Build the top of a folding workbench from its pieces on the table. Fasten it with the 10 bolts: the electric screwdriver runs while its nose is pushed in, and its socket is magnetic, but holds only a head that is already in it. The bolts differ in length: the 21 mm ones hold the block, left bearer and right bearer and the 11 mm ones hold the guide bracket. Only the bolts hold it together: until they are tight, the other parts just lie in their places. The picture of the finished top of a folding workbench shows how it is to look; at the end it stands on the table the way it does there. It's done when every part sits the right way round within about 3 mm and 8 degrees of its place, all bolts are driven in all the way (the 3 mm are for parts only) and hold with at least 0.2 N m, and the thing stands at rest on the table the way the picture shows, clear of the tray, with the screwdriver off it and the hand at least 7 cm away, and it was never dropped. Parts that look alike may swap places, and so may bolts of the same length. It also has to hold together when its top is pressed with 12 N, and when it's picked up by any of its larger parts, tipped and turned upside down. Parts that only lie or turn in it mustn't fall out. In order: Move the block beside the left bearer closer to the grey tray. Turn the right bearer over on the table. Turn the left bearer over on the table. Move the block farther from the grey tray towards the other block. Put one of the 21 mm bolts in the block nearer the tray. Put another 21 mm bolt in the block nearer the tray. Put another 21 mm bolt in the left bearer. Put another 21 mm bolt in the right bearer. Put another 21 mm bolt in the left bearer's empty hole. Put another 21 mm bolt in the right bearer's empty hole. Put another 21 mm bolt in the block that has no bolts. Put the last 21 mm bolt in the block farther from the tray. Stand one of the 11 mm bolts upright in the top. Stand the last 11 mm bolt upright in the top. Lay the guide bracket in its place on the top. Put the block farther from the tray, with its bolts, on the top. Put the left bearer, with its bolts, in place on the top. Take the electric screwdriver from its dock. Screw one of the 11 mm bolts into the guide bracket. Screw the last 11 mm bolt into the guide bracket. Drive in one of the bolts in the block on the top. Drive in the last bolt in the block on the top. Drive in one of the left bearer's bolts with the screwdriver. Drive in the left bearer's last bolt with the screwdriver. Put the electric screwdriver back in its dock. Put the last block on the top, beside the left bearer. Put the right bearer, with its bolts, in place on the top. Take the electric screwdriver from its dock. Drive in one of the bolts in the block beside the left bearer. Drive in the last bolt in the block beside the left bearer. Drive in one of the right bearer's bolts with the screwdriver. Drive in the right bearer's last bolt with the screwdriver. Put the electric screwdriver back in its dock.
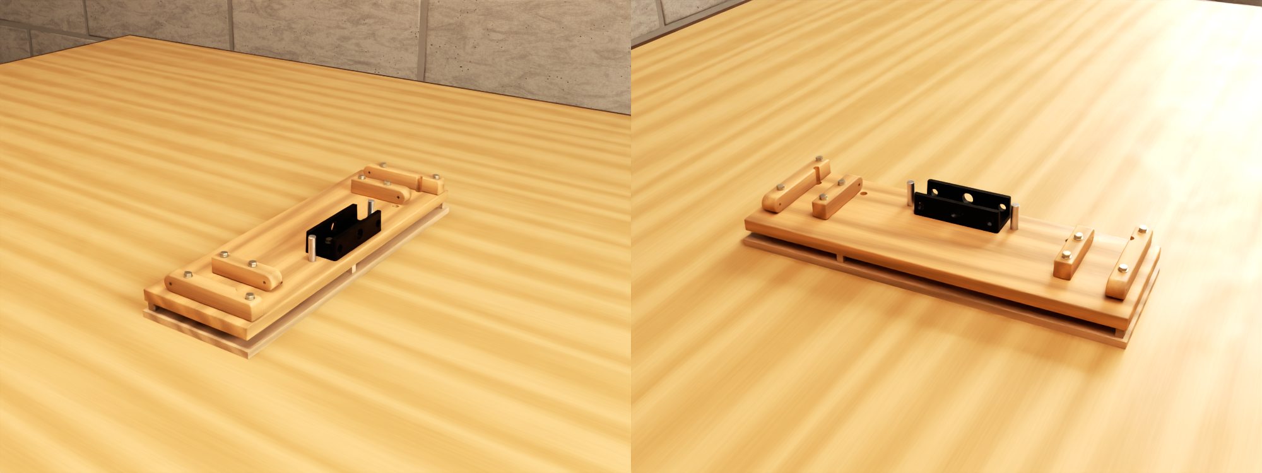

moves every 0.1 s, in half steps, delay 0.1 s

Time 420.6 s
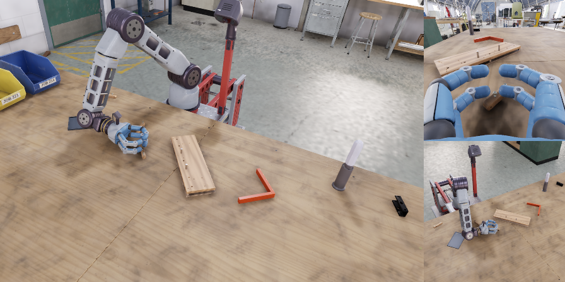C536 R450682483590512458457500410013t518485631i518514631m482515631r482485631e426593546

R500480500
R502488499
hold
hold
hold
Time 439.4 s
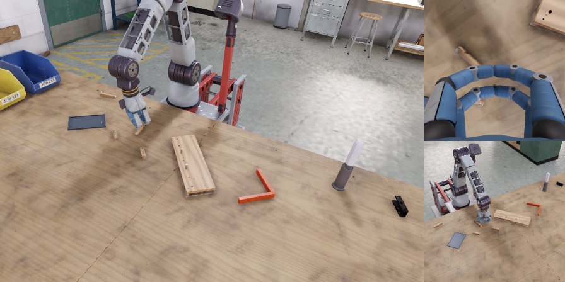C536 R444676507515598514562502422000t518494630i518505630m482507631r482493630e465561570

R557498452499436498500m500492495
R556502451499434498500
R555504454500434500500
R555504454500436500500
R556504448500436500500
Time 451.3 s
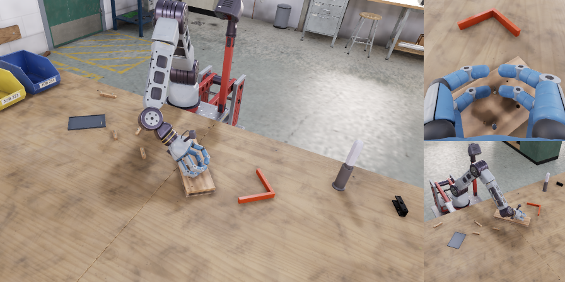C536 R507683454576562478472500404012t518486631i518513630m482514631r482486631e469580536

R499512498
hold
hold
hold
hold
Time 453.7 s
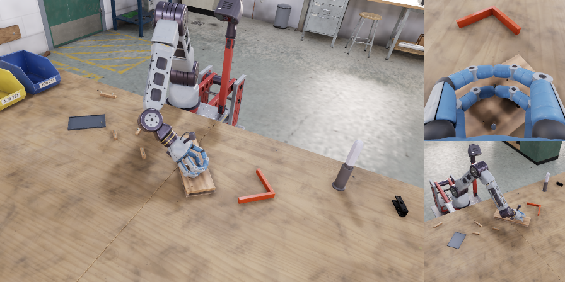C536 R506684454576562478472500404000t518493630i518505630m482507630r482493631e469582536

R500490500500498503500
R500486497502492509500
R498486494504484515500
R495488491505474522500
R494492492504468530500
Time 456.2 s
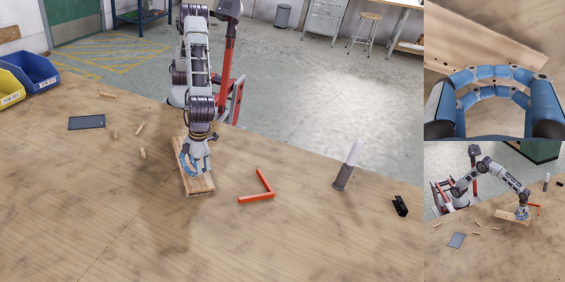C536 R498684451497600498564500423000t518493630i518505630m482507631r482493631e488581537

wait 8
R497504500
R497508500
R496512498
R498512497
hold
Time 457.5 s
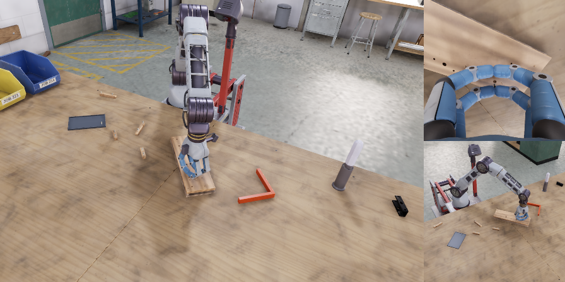C536 R497686450497600498564500423000t518493630i518505630m482507631r482493631e488582536

R502502499
hold
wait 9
R498502501
R498506501e500510503
R500508500
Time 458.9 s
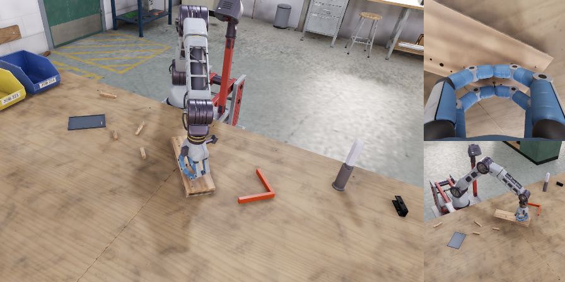C536 R497687450497600498564500423000t518493630i518505630m482507631r482493631e488582536

hold
R500502500
hold
hold
hold
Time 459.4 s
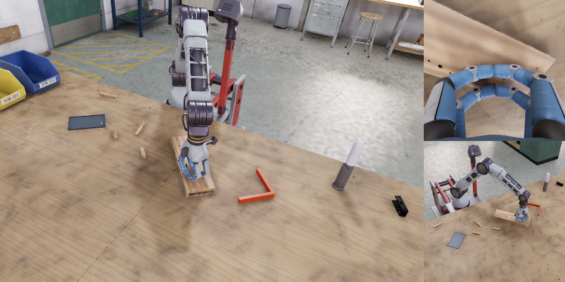C536 R497688450497600498564500423000t518493630i518505630m482507630r482493631e488583536

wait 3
R500502500
R501504502
R501506502
hold
hold
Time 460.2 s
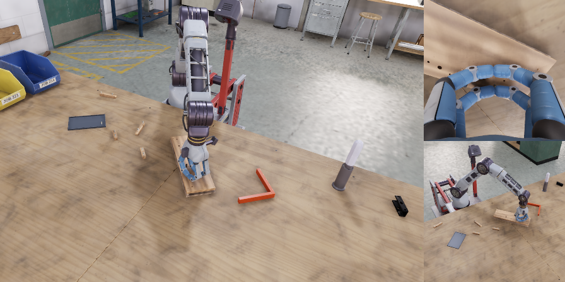C536 R497688450497600498564500423000t518493630i518505630m482507630r482493631e488584536

hold
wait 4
Rt500501499i500498499m500497498r500503498
Rt500497500i500503500m500502499r500498499
Rt500494501i500508501m500506500r500494500
Rt500494500m500507500r500492500
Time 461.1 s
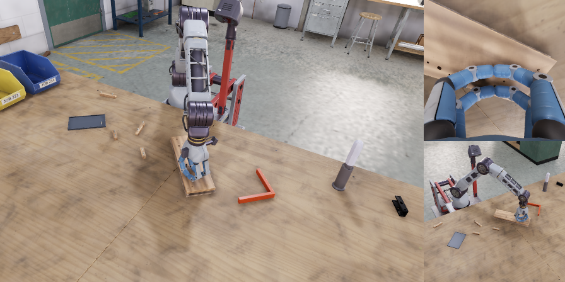C536 R497689450497600498564500423000t518492630i518506630m482507630r482493630e488584536

Rt500496501i500506501m500506501
Rt500498500i500503500r500497500
Rm500501500
hold
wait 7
R500496500
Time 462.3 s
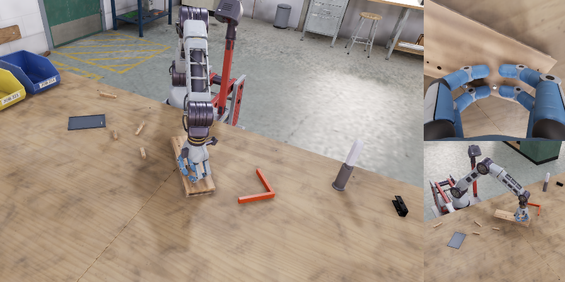C536 R497689450497600498564500423012t518486630i518514631m482514630r482486630e488584536

R500488500
R501476502
R503470500
R503470500
R502478499
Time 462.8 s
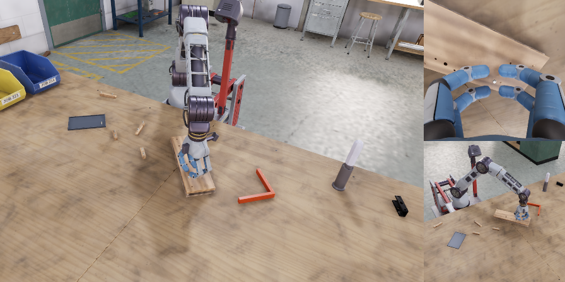C536 R497684450497600498564500423012t518486630i518514631m482514630r482486630e488582537

hold
R500498500
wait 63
R495498504500498500500t500501500i500499500m500499500r500501500
R484496512500496500500t500503499i500496498m500496498r500504498
R469496525500490500500t500504498i500495497m500495497r500505497
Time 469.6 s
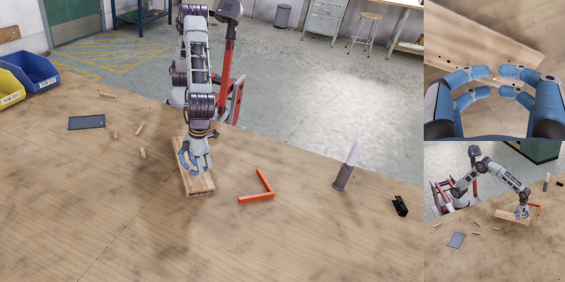C536 R497681451497600498564500423012t518486630i518514631m482514630r482486630e488581538

R451496538502486499500i500495498m500495498r500505498
R434492552503480498500t500499501i500501502m500501502r500499502
R420490563503478498500
R415488567503476498500i500503502m500503502r500497502
R414490565503474498500
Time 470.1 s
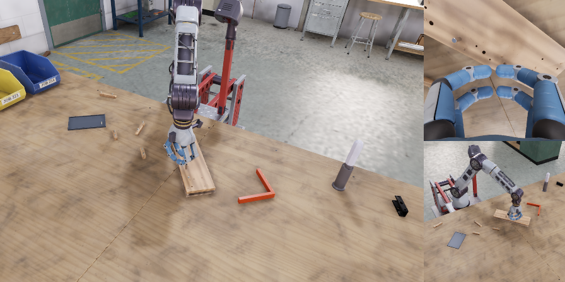C536 R483680462499600499574500433007t518488630i518511630m482511630r482489630e481575547

R416490564504474499500
R414492565504476499500
R415492567504476499500
R418494567506476498500
R421494565506474498500
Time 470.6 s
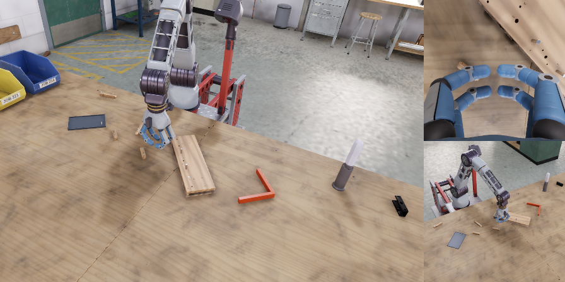C536 R461677480501600501588499452009t518488631i518512631m482512631r482488631e473568560

R420498561504474499500
R420502563503476498500
R418506567503476495500
R417508569503476495500
R418514567505476493500
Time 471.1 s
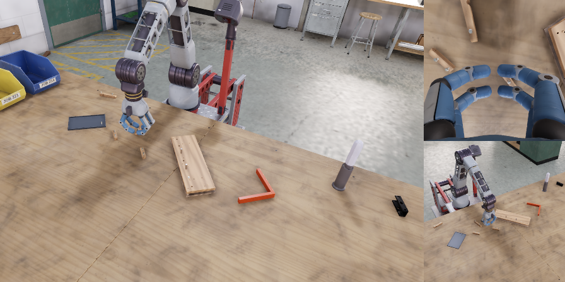C536 R440677498504600505596497473009t518488631i518512631m482512631r482488631e466565570

R418518565505474493500
R416518561504474492500
R415518560503476495500
R415520560503476495500
R416520559505476493500
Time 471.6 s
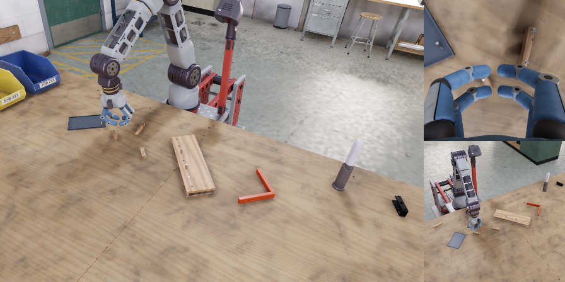C536 R419682515510599509599491495009t518488631i518512631m482512631r482488631e457565573

R419520556506476495500
R430520550505478496500
R445520541505482496500
R461518528503488498500
R478514515
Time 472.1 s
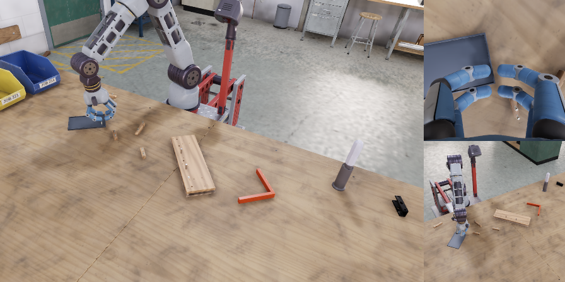C536 R399687530513598516597484516009t518488631i518512631m482512631r482488631e444569572

R492506506501498502500
R498502501
hold
hold
hold
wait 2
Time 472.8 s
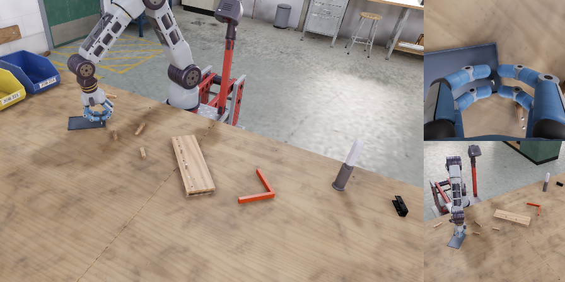C536 R397689531513598516597485517009t518488631i518512631m482512631r482488631e444569572

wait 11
R500504500500498500500
R497506500500494500500
R498512501500492500500
R500516503500492500500
R501516502
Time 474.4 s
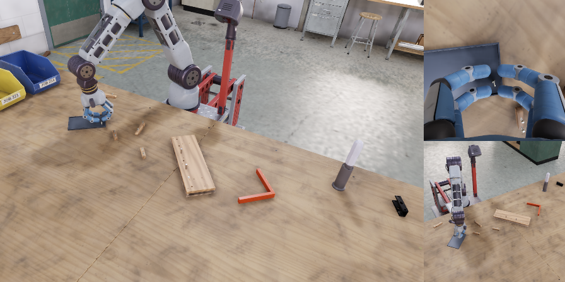C536 R396690532512598517596485521009t518488631i518512631m482512631r482488631e443570571

R500510500500498500500
R500504500
hold
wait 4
R498500501
R498506501e504510505
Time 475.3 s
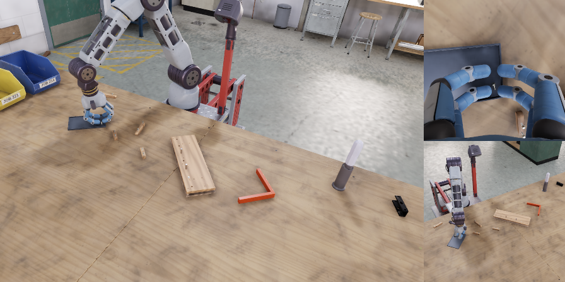C536 R397692532512598517596484523009t518488631i518512631m482512631r482488631e442570571

R500510500
R500508500
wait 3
Rr500499501
hold
hold
Rt500504500i500497500m500497500r500502501
Rt500505500i500495500m500495500r500504501
Rt500505500i500495500
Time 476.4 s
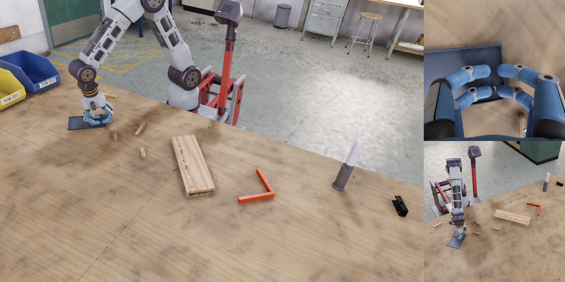C536 R396693532512598517596485523008t518488631i518512631m482512630r482488630e443572571

Rt500504500i500495500m500495500r500505500
Rt500504500i500496500m500495500r500505500
Rt500501499i500496498m500497499r500503499
Rt500503497i500493495m500494496r500506496
Rt500504496i500491494m500492494r500508495
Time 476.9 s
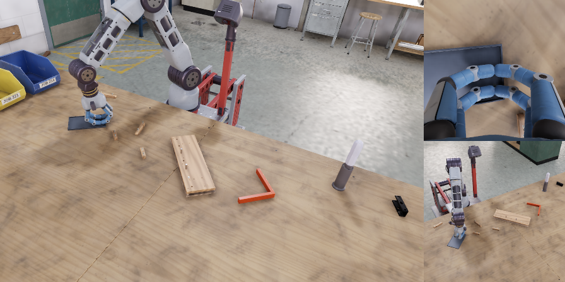C536 R396693532512598517596485523000t518494631i518507632m482507631r482493631e443572571

hold
Rm500492495
hold
R500492500
R500478500e502480503
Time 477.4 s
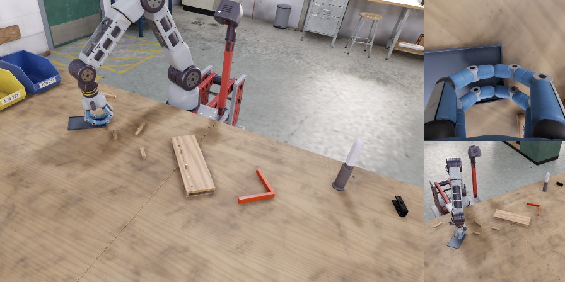C536 R396693532512598517596484523000t518494630i518505630m482507630r482493630e442572571

R500466500e501466502
R500468500e499464498
R500484500
hold
hold
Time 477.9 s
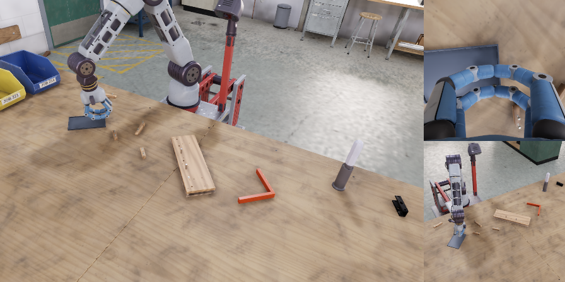C536 R396687532512598517596484523000t518494630i518505630m482507630r482493630e443566571

R500498500
hold
hold
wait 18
R503496498
R509492495498502501500
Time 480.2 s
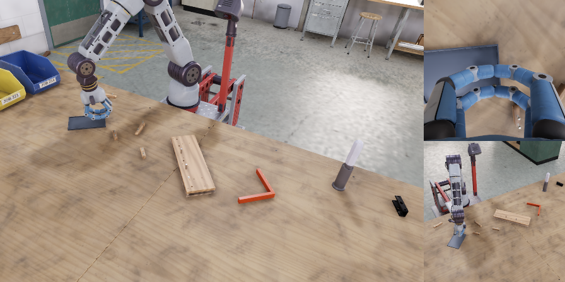C536 R396687532512598517596484523000t518494630i518505630m482506630r482493630e443566571

R524486491500506503500
R543482486500512503500
R564480478499518506500
R579480471501524507500
R591482466502526509500
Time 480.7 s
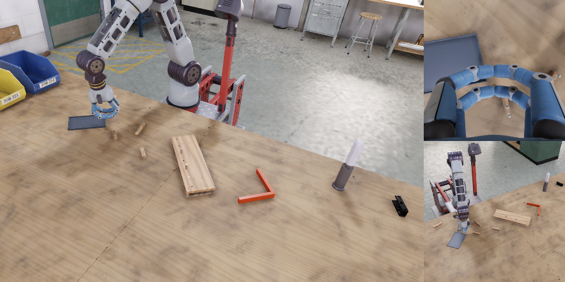C536 R407683528510598516598488513000t518494630i518505630m482506630r482493630e449563573

R596484467501528507500
R598484466502528506500
R595482463502528506500
R595482463503528508500
R592480465502528506500
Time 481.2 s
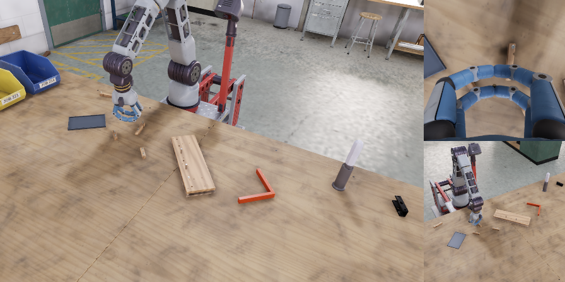C536 R432678518506599516599496487000t518494630i518505630m482506630r482493630e462559575

R593486462502528503500
R593494460502530503500
R593504457503530500500
R592510458502528499500
R590512459500528497500
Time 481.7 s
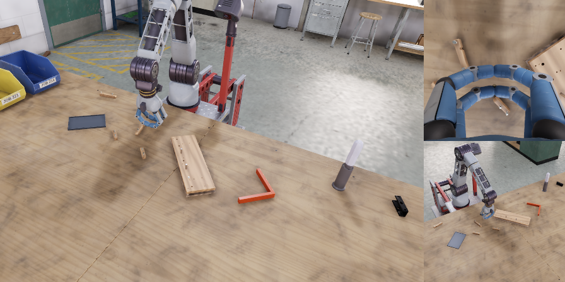C536 R457677508506598517592501462000t518494630i518505630m482506630r482493630e471559572

R591512461500528497500
R593510462500528497500
R594510464500528497500
R591512464500528497500
R584520464502526499500
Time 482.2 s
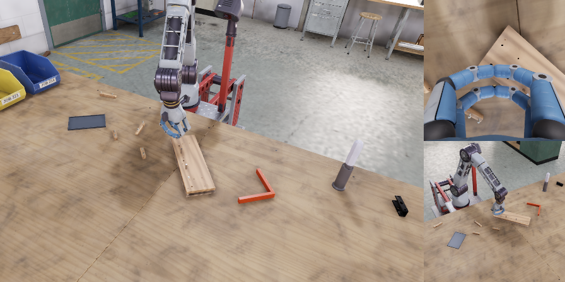C536 R481679497511598516580501440000t518494630i518505630m482506630r482493630e477562564

R568524469502520499500
R549526479500514497500
R528524488500510497500
R512520496
R504510499
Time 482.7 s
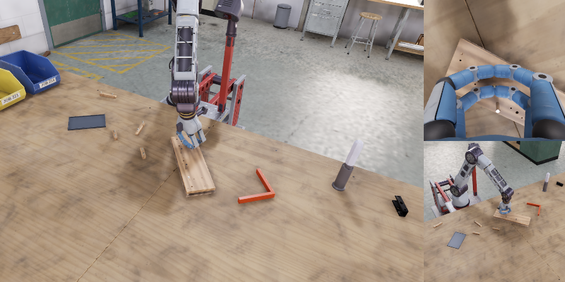C536 R495686491514598515570501429000t518494630i518505630m482506630r482493630e482566556

hold
hold
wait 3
R498502501
R500508503
R501512502
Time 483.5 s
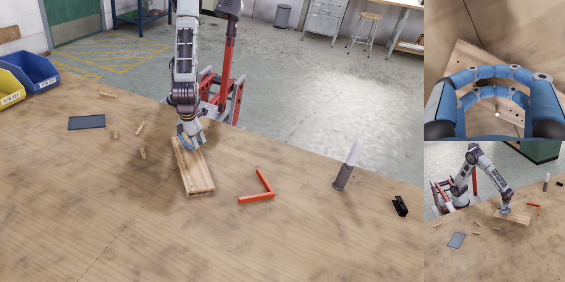C536 R495687491514598515570501429000t518494630i518505630m482506630r482493630e482566555

R500510500e500510503
hold
hold
R500502500
hold
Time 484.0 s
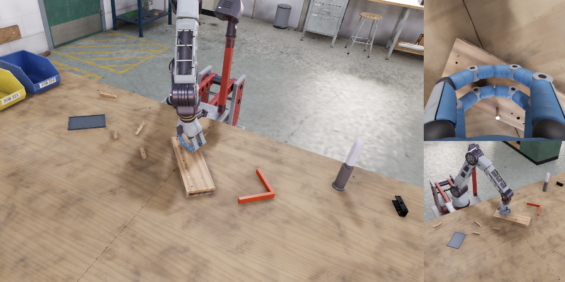C536 R495688491514598515570501429000t518494630i518505630m482506630r482493630e482567556

hold
hold
Ri500493496
Rt500501498i500497497m500496497r500504497
Rt500496500i500504499m500503499r500497499
Rt500493501i500508501m500507501r500493501
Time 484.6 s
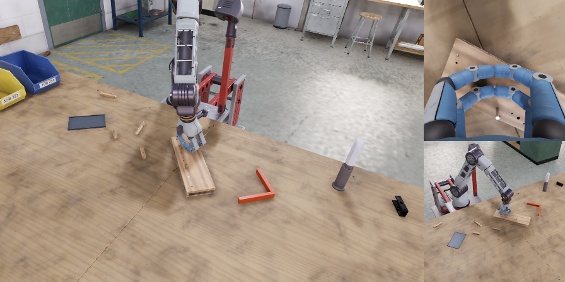C536 R495688491514598515570501429000t518494630i518505630m482506630r482493630e482567555

Rm500507501r500493501
Rm500507502r500494502
Rm500505501r500495501
Rm500504501
Rr500496501
